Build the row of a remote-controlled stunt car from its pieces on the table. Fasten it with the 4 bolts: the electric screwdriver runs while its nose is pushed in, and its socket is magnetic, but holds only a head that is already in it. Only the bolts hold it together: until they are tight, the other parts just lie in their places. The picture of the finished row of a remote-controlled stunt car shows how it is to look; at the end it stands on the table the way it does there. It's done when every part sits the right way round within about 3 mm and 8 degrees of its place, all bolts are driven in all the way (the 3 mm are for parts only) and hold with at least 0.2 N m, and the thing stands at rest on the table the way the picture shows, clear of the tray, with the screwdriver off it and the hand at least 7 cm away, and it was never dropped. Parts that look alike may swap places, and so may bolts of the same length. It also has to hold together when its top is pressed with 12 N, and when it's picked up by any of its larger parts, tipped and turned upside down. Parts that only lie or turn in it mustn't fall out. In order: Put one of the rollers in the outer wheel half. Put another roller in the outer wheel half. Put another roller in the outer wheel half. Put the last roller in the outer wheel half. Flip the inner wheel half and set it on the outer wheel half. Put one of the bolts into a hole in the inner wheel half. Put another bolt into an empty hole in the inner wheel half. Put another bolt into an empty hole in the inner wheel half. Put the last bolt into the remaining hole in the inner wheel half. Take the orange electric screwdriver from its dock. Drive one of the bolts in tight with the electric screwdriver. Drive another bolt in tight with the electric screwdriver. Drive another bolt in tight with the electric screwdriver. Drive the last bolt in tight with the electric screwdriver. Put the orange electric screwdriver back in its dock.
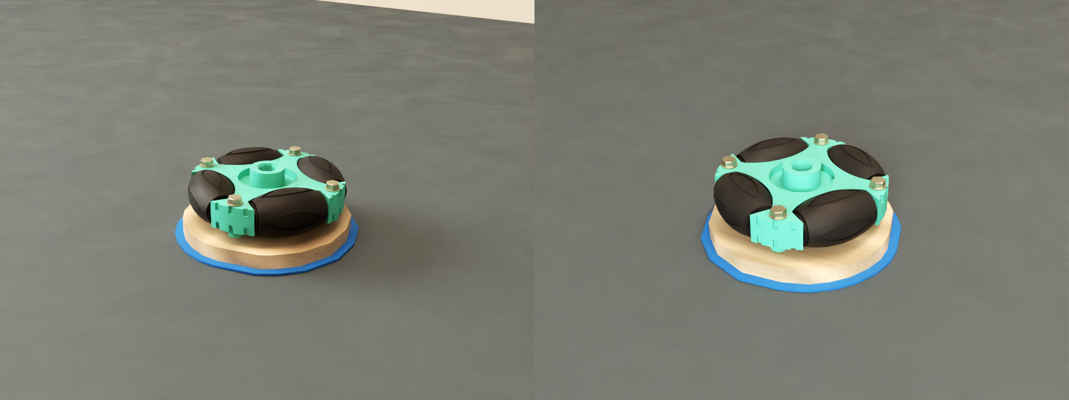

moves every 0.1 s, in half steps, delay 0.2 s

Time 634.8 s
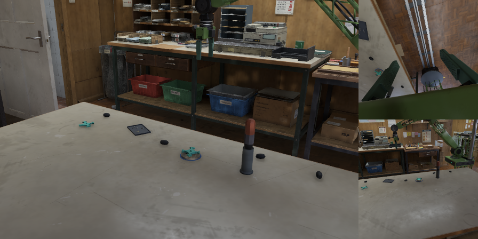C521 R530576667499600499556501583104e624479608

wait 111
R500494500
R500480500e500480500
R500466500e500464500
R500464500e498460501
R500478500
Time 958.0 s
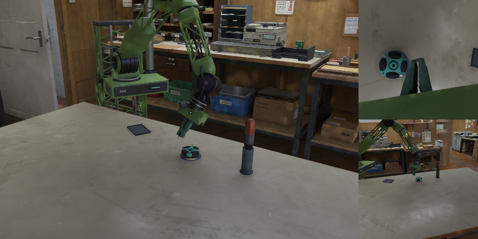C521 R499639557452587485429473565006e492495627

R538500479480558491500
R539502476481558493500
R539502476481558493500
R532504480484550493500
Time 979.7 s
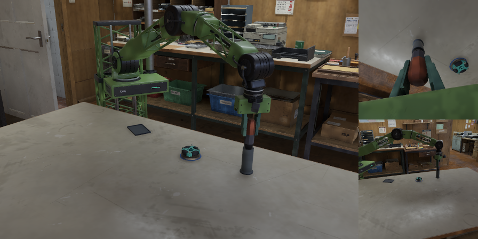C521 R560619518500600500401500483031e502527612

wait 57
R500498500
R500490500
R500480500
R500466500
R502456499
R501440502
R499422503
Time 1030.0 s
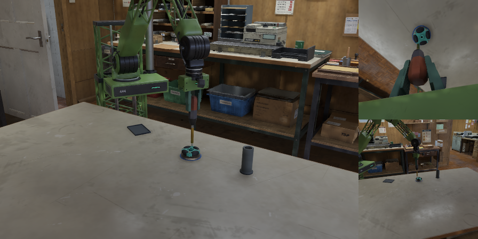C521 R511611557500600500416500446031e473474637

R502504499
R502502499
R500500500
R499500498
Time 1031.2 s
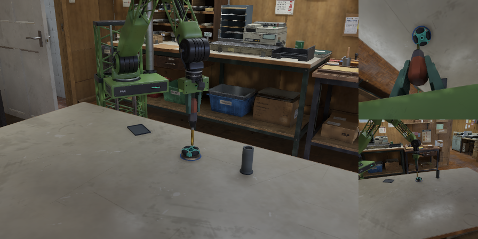C521 R511613557500600500416500446031e473475635

R500508500
R500508500
hold
hold
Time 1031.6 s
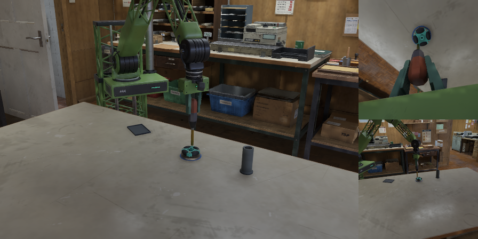C521 R511613557500600500416500446031e473476635

hold
hold
hold
R498508501
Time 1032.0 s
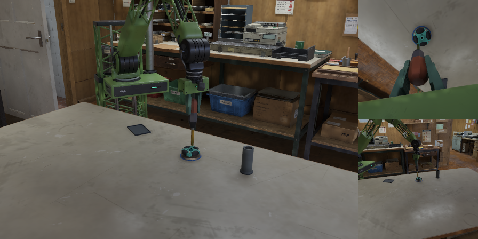C521 R511613557500600500416500446031e473476635

R498510501
hold
hold
R500508500
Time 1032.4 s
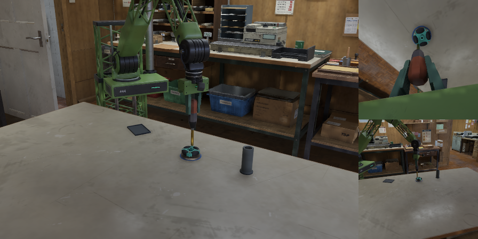C521 R511613557500600500416500446031e473476635

hold
R498510501
hold
hold
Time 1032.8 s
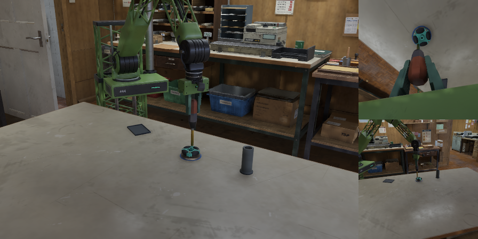C521 R511614557500600500416500446031e473476635

R500508500
hold
hold
hold
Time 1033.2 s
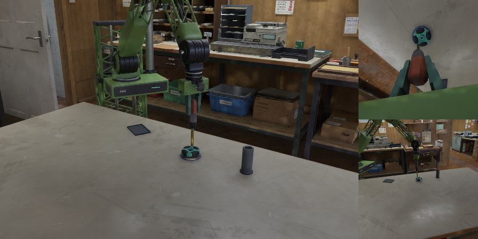C521 R511614557500600500416500446031e473476635

hold
R501510502
hold
hold
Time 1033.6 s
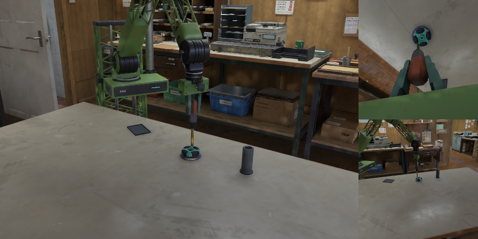C521 R511614557500600500416500446031e473476635

hold
hold
hold
hold
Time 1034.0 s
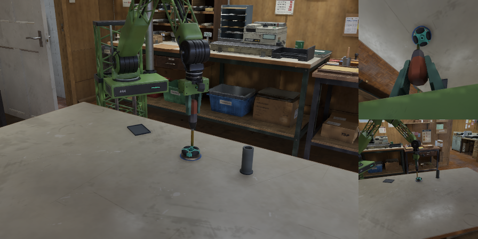C521 R511614557500600500416500446031e473476635

R498510501
hold
hold
hold
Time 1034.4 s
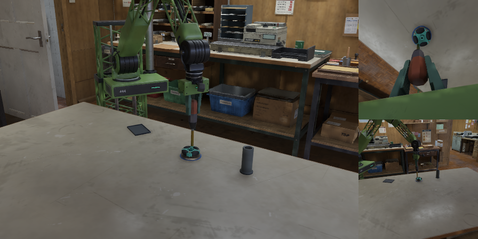C521 R511614557500600500416500446031e473476635

hold
hold
hold
hold
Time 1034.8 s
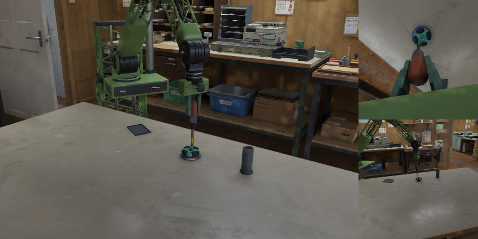C521 R511614557500600500416500446031e473476635

hold
hold
hold
hold
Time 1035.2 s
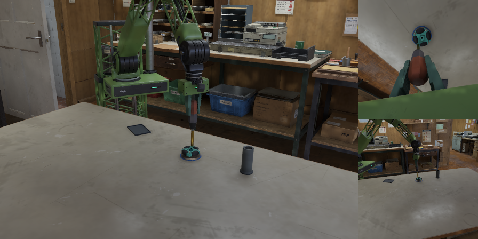C521 R511614557500600500416500446031e473476635

hold
R500510500
hold
hold
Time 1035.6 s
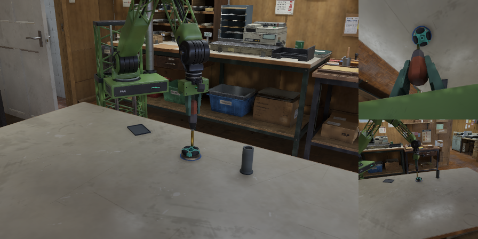C521 R511614557500600500416500446031e473476635

hold
hold
hold
hold
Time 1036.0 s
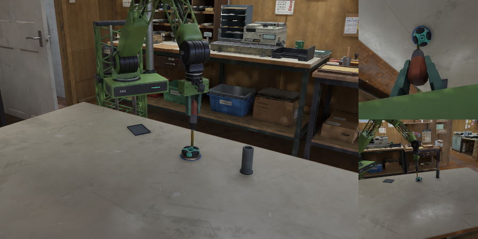C521 R511615557500600500416500446031e473476635

hold
hold
R497508499502500499500
R489506493506500491500
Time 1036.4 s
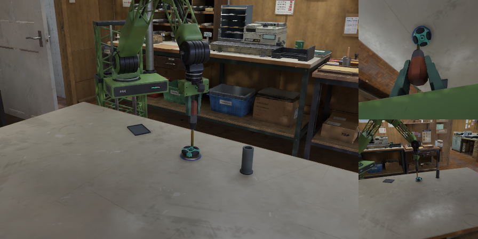C521 R511615557500600500416500446031e473476635

R478504488513500483500
R471506483516500476500
R467510481519500474500
R467512481519500474500
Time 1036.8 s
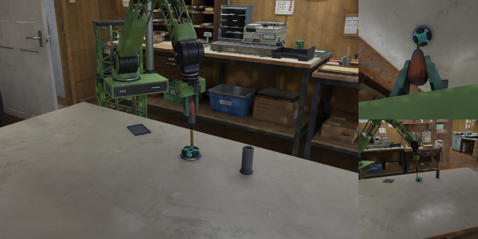C521 R508614555510599507416512446031e466477630

R470518481519500474500
R471520483519500474500
R473518484516500476500
R482508490509500488500
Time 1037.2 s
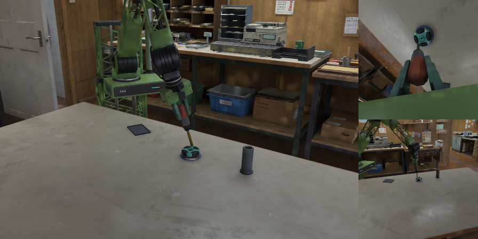C521 R501616550531593521422537450031e455484620

R492500495
R496496498499500503500
R496492498
hold
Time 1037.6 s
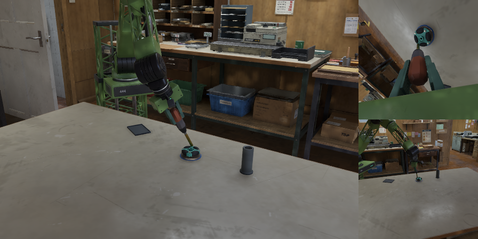C521 R498617548539588527426547452031e452487617

hold
hold
hold
hold
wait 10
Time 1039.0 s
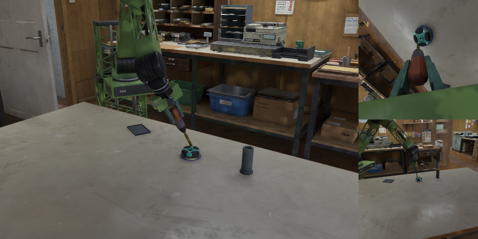C521 R498616548538589526425547452031e452486617

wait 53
R500496500
R503488501498500501500
R506480501498500504500
R508474502494500509500
R512474497492500514500
R518474491487500520500
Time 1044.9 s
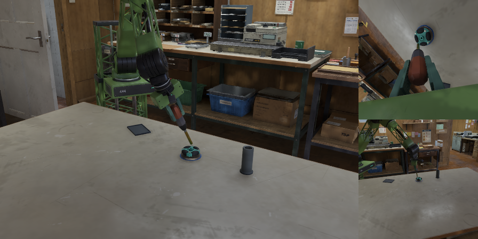C521 R499613548535590524424543451031e453483620

R524480482483500525500
R528484478480500529500
R527492476481500530500
R522494479484500527500
